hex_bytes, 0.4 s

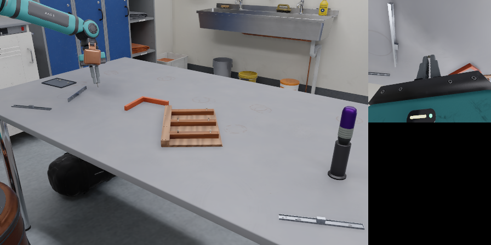R -397 460 1503, 16 94 -30, 92 -3 38, 6. Base. Camera 526, 0 41 91, 100 1 0

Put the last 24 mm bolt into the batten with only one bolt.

419A6192B80BA5C83AFFA800800800
